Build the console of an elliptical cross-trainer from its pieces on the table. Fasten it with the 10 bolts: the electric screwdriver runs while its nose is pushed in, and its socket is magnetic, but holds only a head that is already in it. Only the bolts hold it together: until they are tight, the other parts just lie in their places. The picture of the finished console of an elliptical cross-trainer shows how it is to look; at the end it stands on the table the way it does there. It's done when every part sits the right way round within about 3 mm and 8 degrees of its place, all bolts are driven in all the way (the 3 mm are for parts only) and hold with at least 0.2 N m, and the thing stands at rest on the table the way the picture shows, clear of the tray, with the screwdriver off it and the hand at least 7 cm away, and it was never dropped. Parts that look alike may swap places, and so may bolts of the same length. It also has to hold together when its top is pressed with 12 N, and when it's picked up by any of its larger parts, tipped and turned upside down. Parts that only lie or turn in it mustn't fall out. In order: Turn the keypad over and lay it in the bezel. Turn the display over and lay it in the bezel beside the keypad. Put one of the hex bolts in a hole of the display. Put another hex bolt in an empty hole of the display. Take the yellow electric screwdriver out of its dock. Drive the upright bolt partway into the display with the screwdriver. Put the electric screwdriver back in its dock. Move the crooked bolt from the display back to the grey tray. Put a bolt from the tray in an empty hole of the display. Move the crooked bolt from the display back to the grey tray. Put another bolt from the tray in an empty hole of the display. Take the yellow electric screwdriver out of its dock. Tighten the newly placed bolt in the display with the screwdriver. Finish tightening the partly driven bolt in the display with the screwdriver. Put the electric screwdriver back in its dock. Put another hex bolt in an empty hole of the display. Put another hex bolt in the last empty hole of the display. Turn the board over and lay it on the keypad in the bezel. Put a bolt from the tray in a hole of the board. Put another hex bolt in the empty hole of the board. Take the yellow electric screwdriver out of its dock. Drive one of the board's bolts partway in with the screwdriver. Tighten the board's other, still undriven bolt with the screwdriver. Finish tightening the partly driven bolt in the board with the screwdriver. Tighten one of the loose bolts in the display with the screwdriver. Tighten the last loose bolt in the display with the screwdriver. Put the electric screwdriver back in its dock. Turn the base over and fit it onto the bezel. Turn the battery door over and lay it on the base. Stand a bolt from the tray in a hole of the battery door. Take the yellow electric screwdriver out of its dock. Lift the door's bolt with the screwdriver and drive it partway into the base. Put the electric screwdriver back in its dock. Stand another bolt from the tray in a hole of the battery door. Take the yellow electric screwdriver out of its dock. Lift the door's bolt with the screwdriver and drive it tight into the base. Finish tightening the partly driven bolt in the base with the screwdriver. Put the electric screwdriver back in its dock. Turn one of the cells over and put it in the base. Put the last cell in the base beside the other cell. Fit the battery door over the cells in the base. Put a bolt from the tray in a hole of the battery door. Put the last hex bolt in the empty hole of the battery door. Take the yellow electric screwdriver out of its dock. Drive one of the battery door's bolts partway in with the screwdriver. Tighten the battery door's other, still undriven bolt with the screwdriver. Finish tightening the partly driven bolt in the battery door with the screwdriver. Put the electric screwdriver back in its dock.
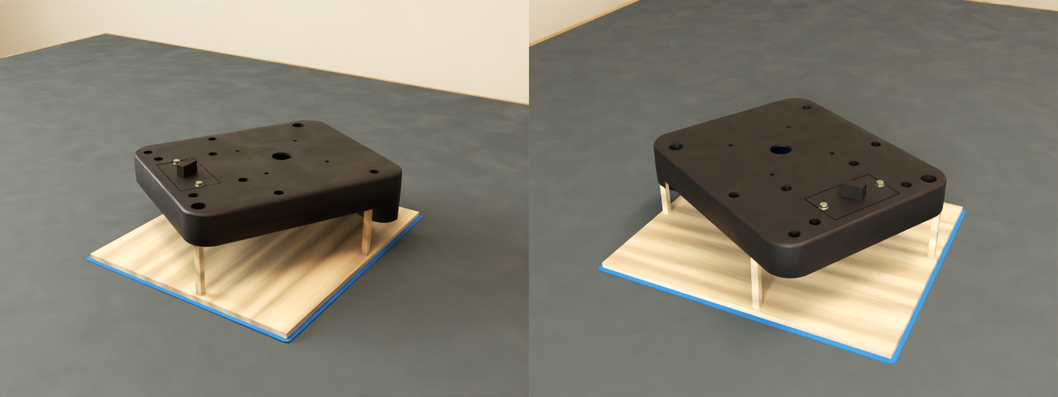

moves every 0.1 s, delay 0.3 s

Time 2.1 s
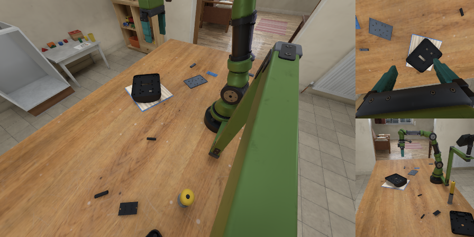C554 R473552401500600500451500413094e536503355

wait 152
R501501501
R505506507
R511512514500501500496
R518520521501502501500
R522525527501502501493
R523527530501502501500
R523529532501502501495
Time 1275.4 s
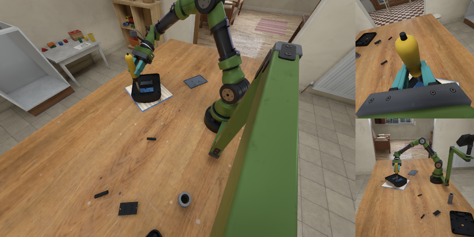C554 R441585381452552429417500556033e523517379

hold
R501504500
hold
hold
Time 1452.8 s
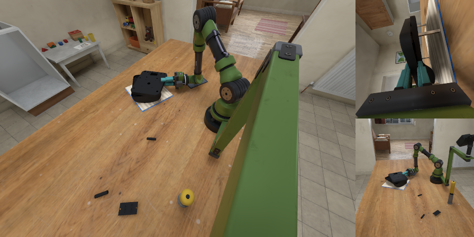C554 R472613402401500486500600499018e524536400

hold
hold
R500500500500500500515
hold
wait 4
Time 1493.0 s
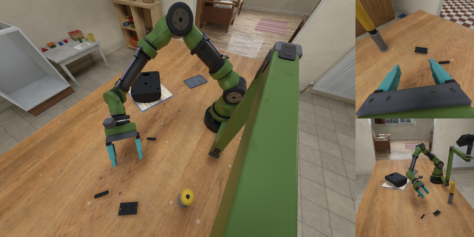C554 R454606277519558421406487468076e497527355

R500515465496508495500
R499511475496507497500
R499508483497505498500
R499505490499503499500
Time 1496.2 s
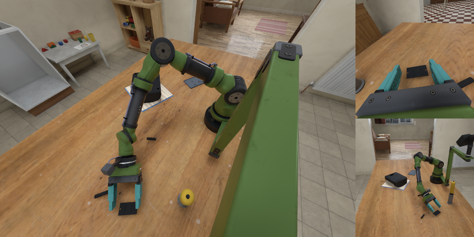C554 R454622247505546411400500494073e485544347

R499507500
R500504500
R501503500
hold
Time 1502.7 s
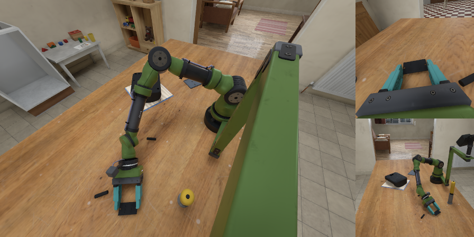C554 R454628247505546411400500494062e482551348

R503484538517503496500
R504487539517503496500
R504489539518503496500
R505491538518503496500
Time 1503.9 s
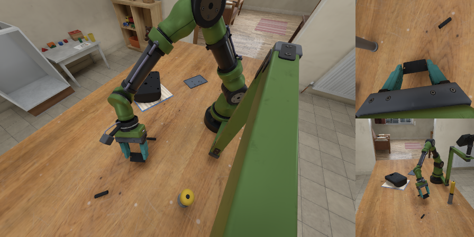C554 R459612288506590456401512511062e512513336

R504499528518503496500
R502500527517503496500
R501502526517503496500
R499503525518503496500
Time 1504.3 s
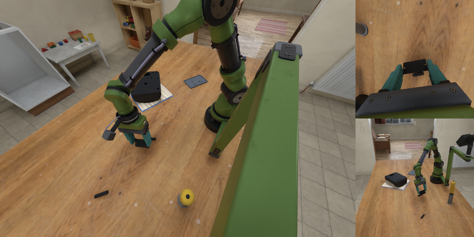C554 R461611302510598481403514519062e516511333

R497503525518503497500
R496504524517503497500
R495504523517503497500
R495504524518503497500
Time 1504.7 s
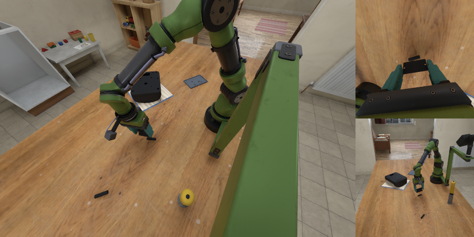C554 R461611313515599506405513527062e514512328

R495506524518503496500
R494508524517503496500e482518492
R493509524517503497500
R493510524517503497500e481521493
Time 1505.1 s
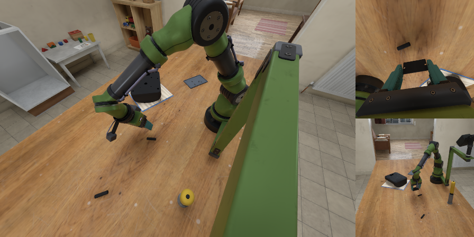C554 R459613324521593531407509535062e510517323

R494513523517503496500
R495515523516503496500e480525496
R496515517512501498500
R497515511507501499500
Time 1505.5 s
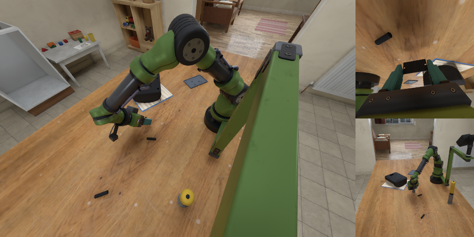C554 R456617334528580553409504541062e502526319

R498512505504501499500
R499509502
R499506501
R499504500
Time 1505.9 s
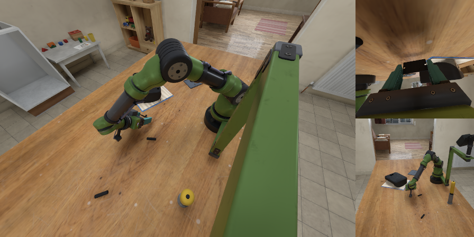C554 R454624342533568565410500545062e494535317

hold
R500501500
hold
hold
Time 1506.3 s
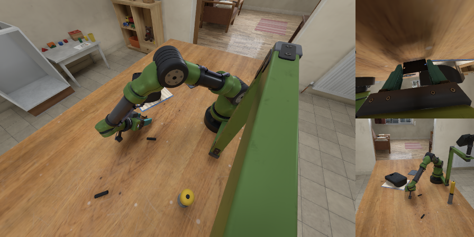C554 R454627343533567566411500545062e493538316

hold
hold
hold
hold
R500500500500500500514
R500500500500500500512
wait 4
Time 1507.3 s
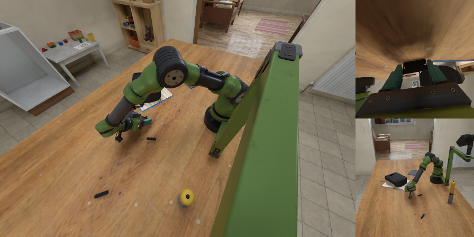C554 R454627343533567566411500545066e493538316

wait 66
R500496500
R500491500500499500503
R500487500498497497500
R500487500496494494495
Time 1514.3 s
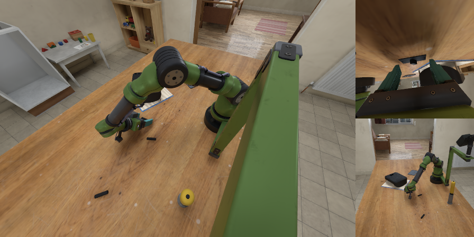C554 R454627343533567566411500545074e493538316

R500491500493492492500
R501495500492490490489
R501497500491489489500
R501497499491488489492
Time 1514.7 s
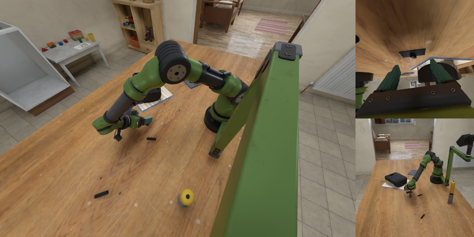C554 R454622343533568566409505540077e494535317

R501497500491488489500
R500497499491488489497
R500497500491489489500
R500498500491489490497
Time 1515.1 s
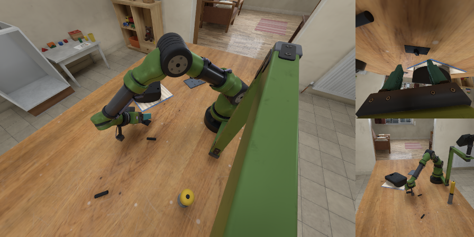C554 R454620343533571562406524523062e495532320

R500498499491488490500
R500498500490488490497
R500498500490488491500
R501498500491487491497
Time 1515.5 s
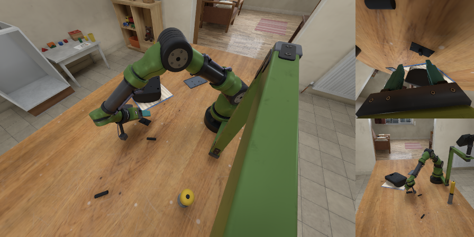C554 R454619342534574558409541501056e495531323

R500499500491487491500
R500499500490487491497
R500499500490487492500
R500499499490487492497
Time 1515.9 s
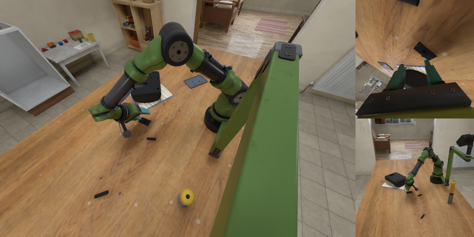C554 R454618342535577553420554474050e496529327

R500499499491487493500
R500499499491486493497
R500500500490486493500
R500500500490486493497
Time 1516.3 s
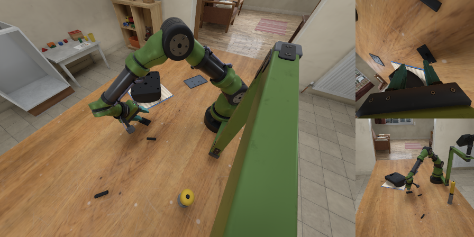C554 R454618342534581548434557451044e497527331

R500500500491486493500
R500500500491486494496
R500499500490486494500
R500499499490486494497e502497512
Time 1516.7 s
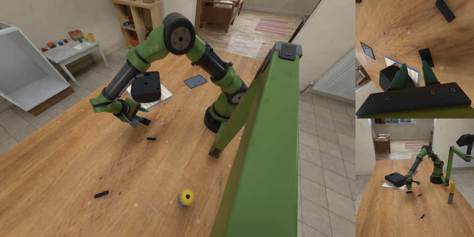C554 R454617342533583544451555433038e497526333

R500500500491485495500
R500501500491485496497
R500501499491485496500
R499500500491485496497
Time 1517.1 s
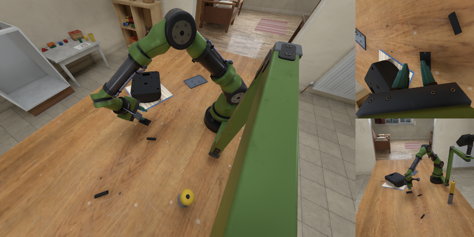C554 R454617342532587539472548417031e498524337

R499500499491485496500
R500501499491485496497
R500501499492484497500
R500501500492484497500
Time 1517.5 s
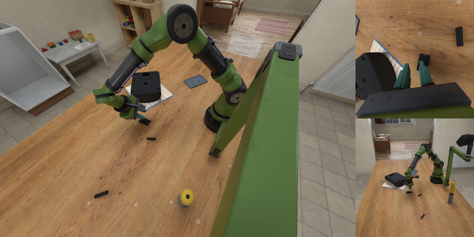C554 R454617342529590534496536407025e499523341

R500501500492484497500
R500502499492484498500
R500502499492484498500
R500502500492484498503
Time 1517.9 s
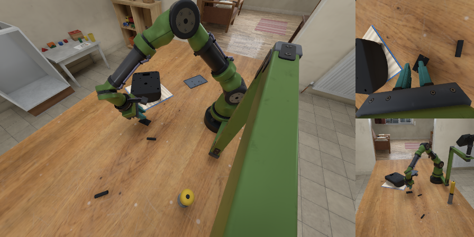C554 R454618341526592529520524405022e501522344

R500501500492484499500
R499501500492483500500
R499501500493483500495
R500501500493483499500
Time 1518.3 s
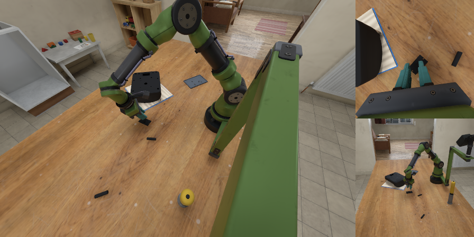C554 R454619341523595523544511411022e502521348

R500502499493483500500
R500502499494483501506
R500502500494483501500
R499502500494483501500
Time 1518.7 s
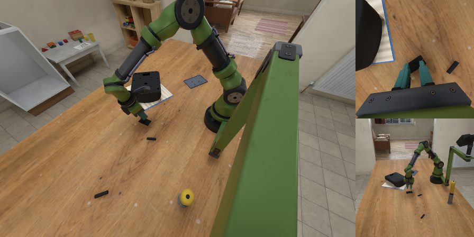C554 R454619341518597517566501425025e504519351

R499503500494483501500
R499503500495483501500
R499504500495483502500
R499504499495483503500
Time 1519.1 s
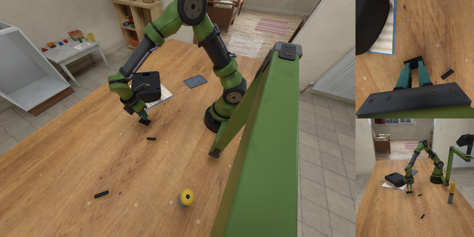C554 R454620341513598512583496445021e506518355

R499504500495483503500
R499505500496483503500e502502512
R499505499496483503500
R499504499497485502500
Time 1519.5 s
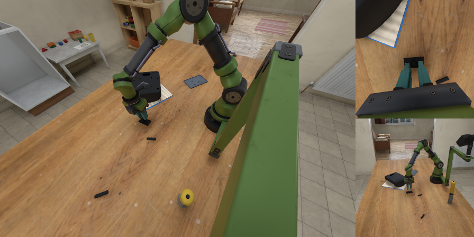C554 R453622341507599507595495469021e507518358

R499503499498489502500
R500502500498492502500
R500502500498494501500
R500501500499496500500
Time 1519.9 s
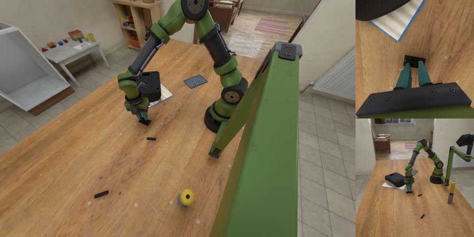C554 R453624341502600502600498494021e508519363

hold
R500500500
hold
hold
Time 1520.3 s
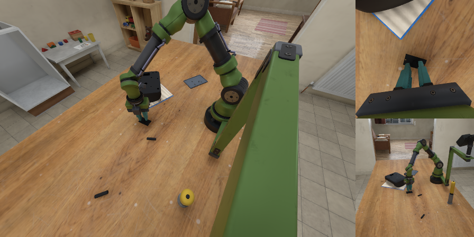C554 R453624341500600500600500504021e509519364

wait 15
R500501500
R500506500
R500511500
R500511500
R500508500
R500506500
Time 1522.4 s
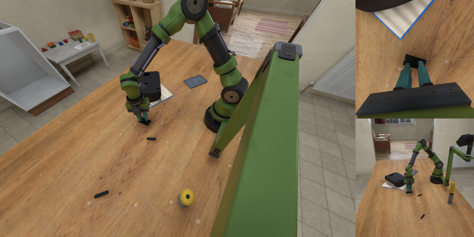C554 R453626341500600500600500504021e508520364

R500504500
R500502500
R500501500
hold
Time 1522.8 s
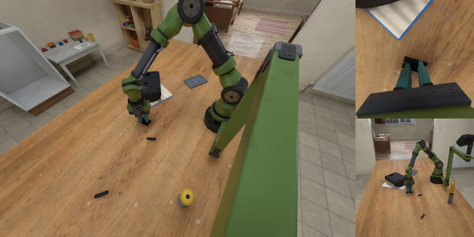C554 R453630341501600500600499504021e506521365

R500500500500500500479
hold
hold
hold
hold
